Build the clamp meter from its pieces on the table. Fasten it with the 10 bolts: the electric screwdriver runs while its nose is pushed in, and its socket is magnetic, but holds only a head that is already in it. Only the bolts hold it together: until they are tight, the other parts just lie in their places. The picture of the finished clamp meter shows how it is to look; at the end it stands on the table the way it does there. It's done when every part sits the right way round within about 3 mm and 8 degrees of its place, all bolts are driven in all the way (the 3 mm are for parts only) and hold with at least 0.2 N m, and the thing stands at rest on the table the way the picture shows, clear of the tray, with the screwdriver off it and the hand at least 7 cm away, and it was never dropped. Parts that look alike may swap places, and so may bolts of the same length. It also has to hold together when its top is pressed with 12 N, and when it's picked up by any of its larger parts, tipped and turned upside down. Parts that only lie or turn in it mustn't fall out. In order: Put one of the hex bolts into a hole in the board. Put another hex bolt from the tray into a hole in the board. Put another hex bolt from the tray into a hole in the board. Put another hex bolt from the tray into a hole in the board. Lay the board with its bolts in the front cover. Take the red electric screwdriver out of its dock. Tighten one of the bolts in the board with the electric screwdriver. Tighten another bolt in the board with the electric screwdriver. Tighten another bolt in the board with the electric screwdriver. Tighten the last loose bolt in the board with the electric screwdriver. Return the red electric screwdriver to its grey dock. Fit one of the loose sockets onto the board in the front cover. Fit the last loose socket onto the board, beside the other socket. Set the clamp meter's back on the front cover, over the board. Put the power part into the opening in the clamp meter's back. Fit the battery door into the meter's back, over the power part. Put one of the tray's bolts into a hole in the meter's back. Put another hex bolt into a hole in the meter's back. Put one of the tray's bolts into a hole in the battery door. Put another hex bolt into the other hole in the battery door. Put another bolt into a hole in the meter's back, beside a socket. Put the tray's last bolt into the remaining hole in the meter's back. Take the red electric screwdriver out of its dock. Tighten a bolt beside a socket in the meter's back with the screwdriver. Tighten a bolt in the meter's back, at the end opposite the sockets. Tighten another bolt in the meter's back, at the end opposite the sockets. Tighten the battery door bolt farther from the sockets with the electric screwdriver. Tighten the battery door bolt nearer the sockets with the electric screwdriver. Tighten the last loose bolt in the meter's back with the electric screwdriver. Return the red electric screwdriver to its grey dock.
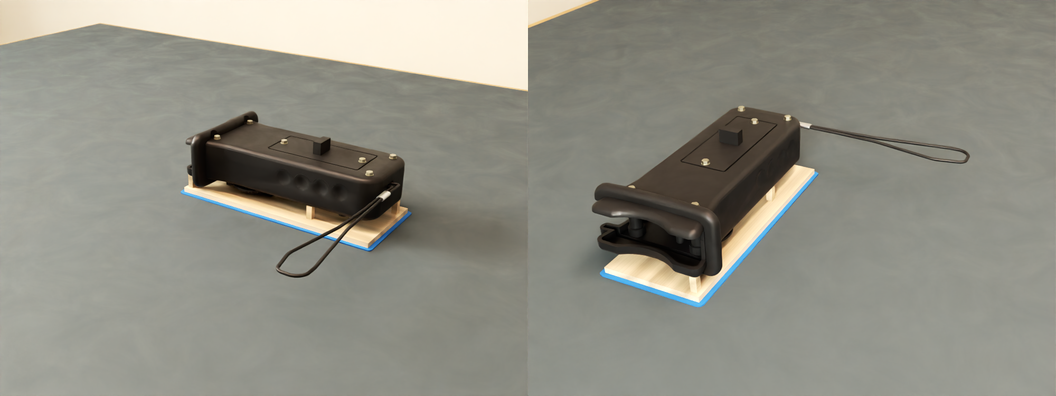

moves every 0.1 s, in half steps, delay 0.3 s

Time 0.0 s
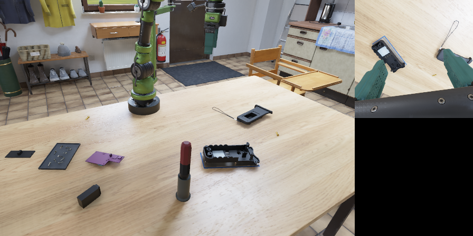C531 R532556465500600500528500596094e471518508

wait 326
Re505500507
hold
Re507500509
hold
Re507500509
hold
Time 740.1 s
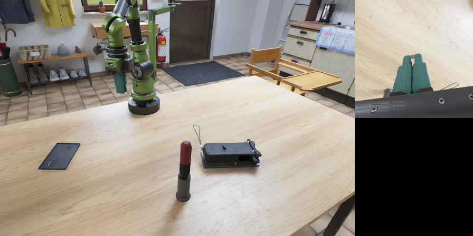C531 R451590438501600500527500596006e449517514

R579528471500456510500
R585530473498454510500
R589532474497454509500
R591534474497452509500
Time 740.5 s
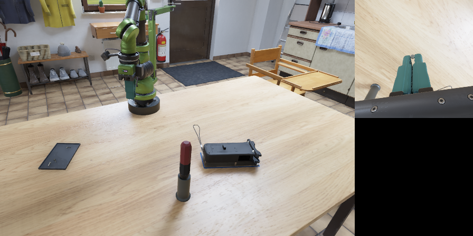C531 R464595433495600501502499600006e465517507

R591536476497450509500
R590536478495452509500
R588534480493452507500
R588534482493450507500
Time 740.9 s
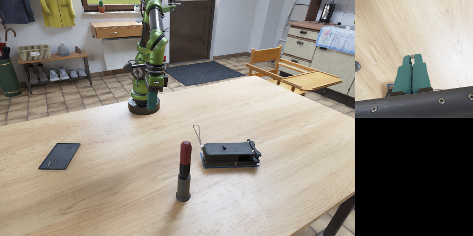C531 R481601428488599497470500596006e476520503

R590536482493448507500e549524492
R593536483491448507500
R591536484491450506500
R591536484491448506500
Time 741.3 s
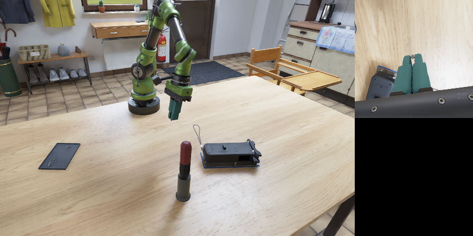C531 R501609423485598488437500578006e487524499

R593536483490448504500
R587538484490452502500
R567540487490462502500
R543540491494474501500
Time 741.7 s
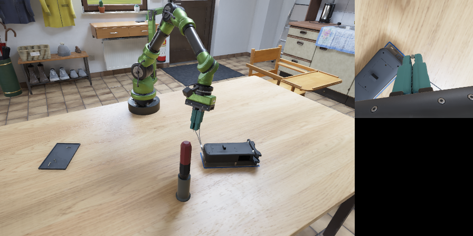C531 R521617420486596475412499547006e497530497

R519538495498488498500
R506528497
R500514500
hold
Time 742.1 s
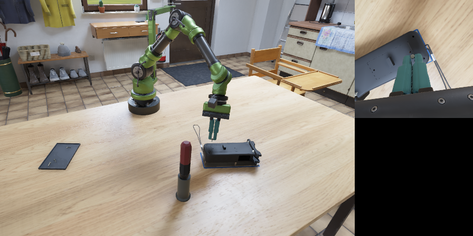C531 R536626417493594467402499519006e504535494

hold
hold
hold
hold
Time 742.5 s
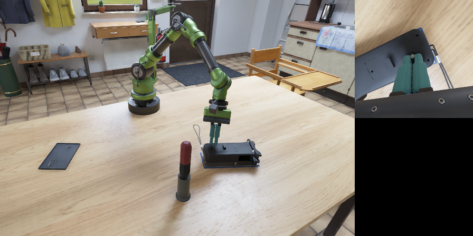C531 R537630417494594466402500518006e505536493

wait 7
R499500494
R498500490
R501504492
R503506495
R502506498
hold
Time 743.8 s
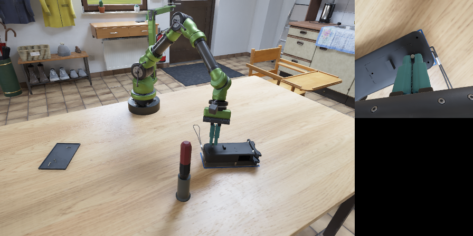C531 R537630416494594466402500518006e505537492

hold
hold
hold
hold
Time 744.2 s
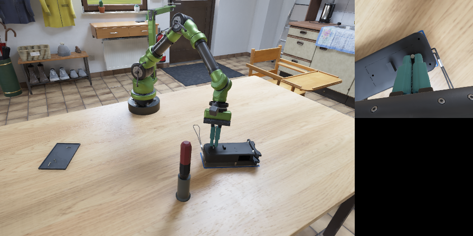C531 R537631415494594466402500518006e506538492

hold
hold
hold
hold
hold
hold
hold
R498498500
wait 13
R500502500
R500504500
R500506500
R500506500
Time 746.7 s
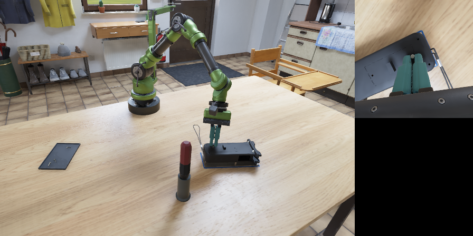C531 R537631415494594466402500518006e505537492

hold
R500502500
R500502500
hold
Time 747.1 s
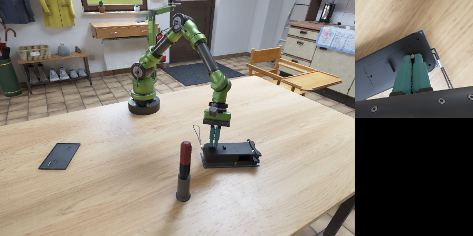C531 R537632415494594466402500518006e506538492

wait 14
R498502502
hold
R500504500
hold
hold
R502504498
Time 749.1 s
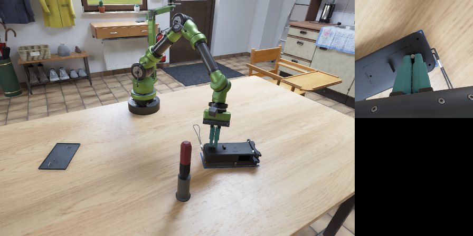C531 R537632415494594466402501518006e506538492

hold
hold
hold
hold
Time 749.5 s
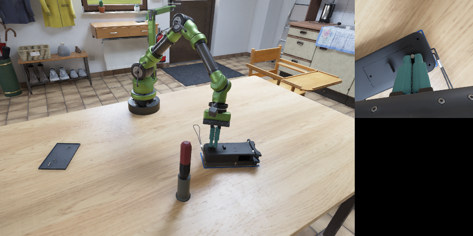C531 R537632415494594466402500518006e506538491

hold
hold
R500504500
hold
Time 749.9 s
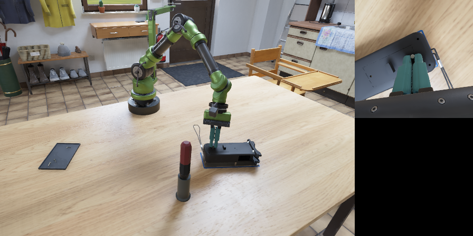C531 R537632415494594466402500518006e506538491

hold
hold
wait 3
R500502500
R498502500
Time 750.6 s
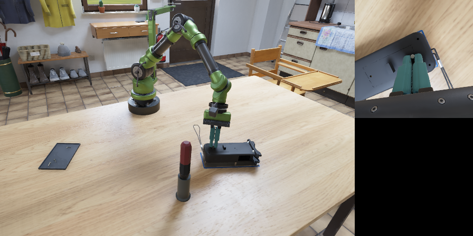C531 R537632415494594466402500518006e506538491

hold
R498504500e507504505
hold
R500504500
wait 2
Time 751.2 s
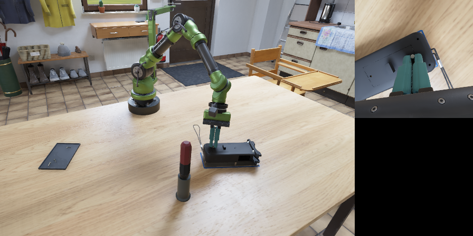C531 R537632415494594466402501518006e506538492

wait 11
R500506500500500500514
R500506500500500500505
hold
hold
hold
hold
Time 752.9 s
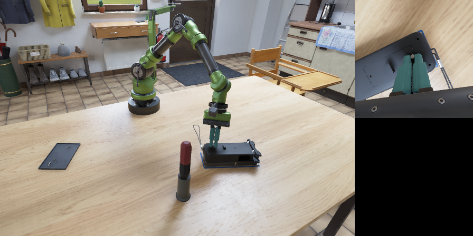C531 R537632415494594466402501518010e507538492

hold
hold
hold
hold
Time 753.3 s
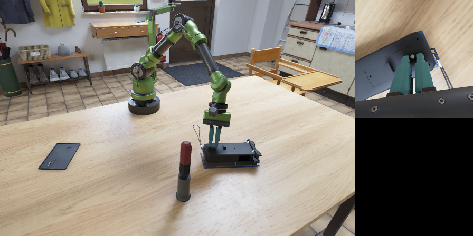C531 R537632415494594466402500518011e507538492

hold
hold
hold
hold
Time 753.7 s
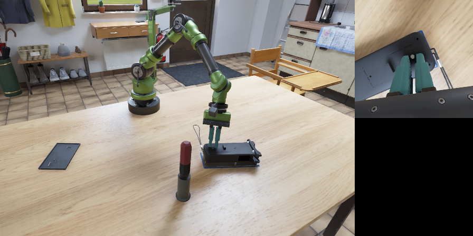C531 R537632415494594466402500518011e507538492

hold
hold
hold
hold
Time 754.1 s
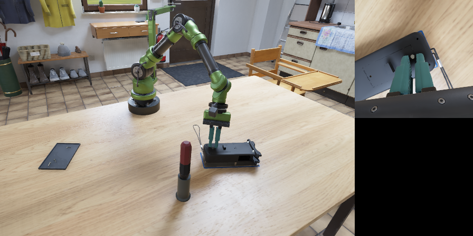C531 R537632415494594466402500518011e507538492

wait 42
R500494502
R500482502
R500480500e500496512
R500490498e515506520
R500498500e526514522
Re528518524
Re530520526
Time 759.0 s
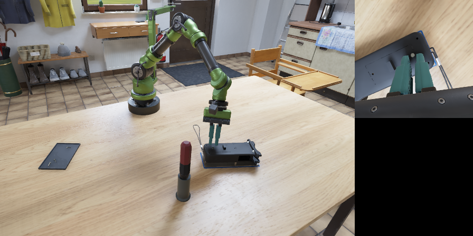C531 R537630415494594466402500518011e506537494

Re530522524
R494496501502502500504e521516519
R477478506506508497500
R455462511509516493500e452454491
